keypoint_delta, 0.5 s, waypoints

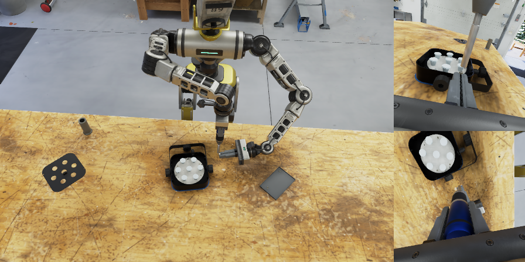R 94 964 710, 0 100 0, 8 0 100, 34. L 109 1160 710, -99 13 -10, -10 0 99, 2. Base. Camera 1245, 0 81 59, 100 0 0

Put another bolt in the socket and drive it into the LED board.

R507505499500500510498500490 L500499500500501496500501505 B500500500
